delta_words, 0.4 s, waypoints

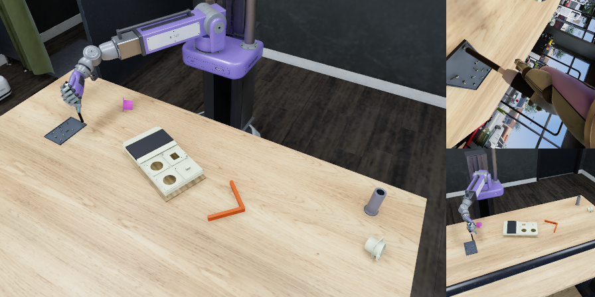R -640 873 1128, -83 36 -42, 49 13 -86, 0, tips 66 95 79, 21 42 85, 5 34 80, -11 33 76, -27 37 71. Base. Camera 1021, 1 71 71, 100 -1 0

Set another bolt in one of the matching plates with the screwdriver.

R left 55 down 28 away 6 tipaway 5 cw 10 tipright 23t499500500i500498495m500500495r500499496l500500499 B500500500
